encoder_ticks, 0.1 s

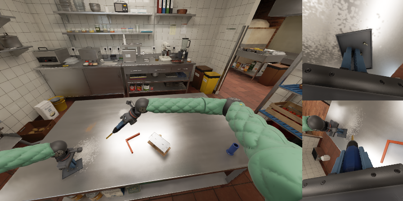R joints 73 34 -86 121 79 -48 39, 598 128 1034, -1 70 -71, 71 -50 -50, 32. L joints 83 77 -122 119 67 -57 -37, 519 475 775, 0 0 -100, -100 -7 0, 8. Torso joints 758. Camera 150 -7 1534, 81 -11 -58, -13 -99 0
2879,2439,1073,3426,2947,1507,2495,32,2994,2927,654,3404,2806,1398,1631,8,758

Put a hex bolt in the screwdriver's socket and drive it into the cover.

2878,2440,1074,3426,2948,1508,2495,22,2993,2925,654,3405,2800,1395,1636,0,758
